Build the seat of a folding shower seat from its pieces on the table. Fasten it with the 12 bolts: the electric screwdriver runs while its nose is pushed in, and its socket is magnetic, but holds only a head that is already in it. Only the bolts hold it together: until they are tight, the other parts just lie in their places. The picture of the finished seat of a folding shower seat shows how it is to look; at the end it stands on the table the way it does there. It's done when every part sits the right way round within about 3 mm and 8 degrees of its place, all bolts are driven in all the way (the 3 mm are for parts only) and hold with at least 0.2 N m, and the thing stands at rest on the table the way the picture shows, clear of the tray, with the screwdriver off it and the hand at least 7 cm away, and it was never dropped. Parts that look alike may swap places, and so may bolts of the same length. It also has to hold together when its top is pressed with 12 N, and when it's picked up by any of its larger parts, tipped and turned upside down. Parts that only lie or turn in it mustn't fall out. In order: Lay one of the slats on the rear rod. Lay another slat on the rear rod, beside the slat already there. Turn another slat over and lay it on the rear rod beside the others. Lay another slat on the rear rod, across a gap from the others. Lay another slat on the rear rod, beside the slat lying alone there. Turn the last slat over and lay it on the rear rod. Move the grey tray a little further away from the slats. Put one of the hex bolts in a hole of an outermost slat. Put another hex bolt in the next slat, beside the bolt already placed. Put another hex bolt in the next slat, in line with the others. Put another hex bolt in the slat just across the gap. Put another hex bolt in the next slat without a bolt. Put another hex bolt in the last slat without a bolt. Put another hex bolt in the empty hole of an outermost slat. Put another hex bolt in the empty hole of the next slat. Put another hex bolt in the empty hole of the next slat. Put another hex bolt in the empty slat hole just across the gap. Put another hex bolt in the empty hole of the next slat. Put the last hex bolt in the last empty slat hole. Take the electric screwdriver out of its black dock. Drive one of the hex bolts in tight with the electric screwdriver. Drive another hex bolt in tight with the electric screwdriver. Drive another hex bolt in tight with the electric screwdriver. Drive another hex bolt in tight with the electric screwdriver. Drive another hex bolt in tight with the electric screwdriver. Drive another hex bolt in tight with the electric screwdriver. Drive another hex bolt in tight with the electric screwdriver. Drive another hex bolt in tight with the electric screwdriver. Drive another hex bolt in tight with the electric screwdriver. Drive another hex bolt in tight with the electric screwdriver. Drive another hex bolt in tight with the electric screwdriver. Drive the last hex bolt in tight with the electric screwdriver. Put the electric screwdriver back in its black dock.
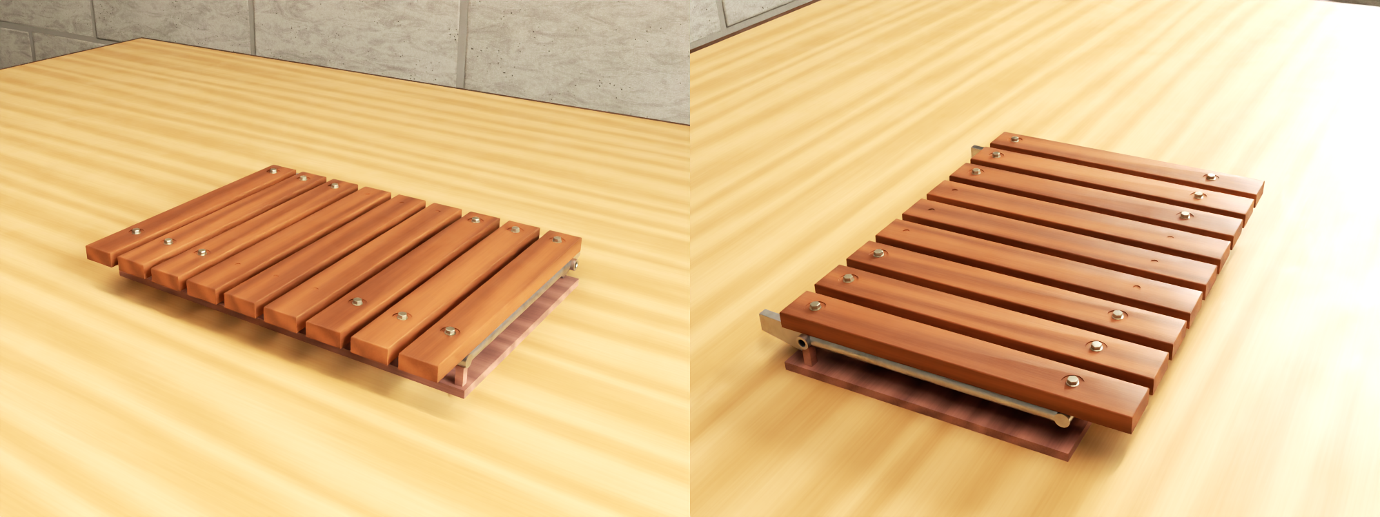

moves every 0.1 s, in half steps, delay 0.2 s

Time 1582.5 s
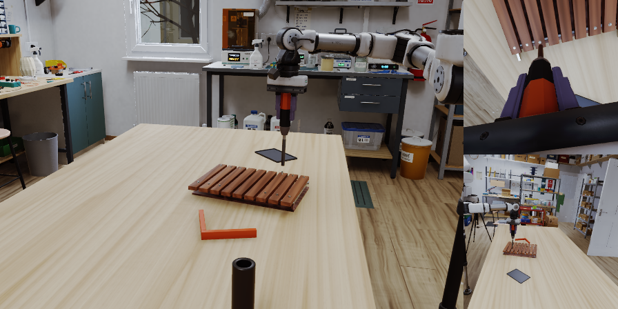C517 R538568569500600500407500537030e627515580

R498506496
R500508497
R501510498
R500508500
R500508500
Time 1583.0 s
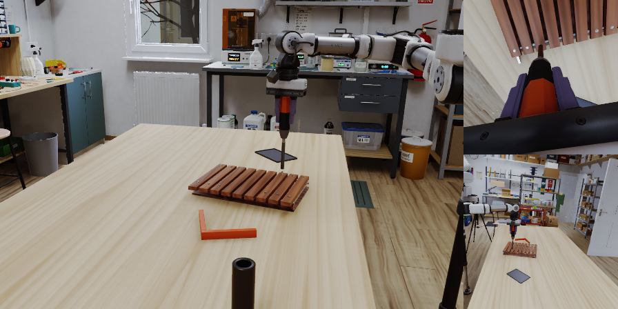C517 R537570568500600500407500537030e627516580

hold
R502502501
hold
R499500502
R497502500500500500500
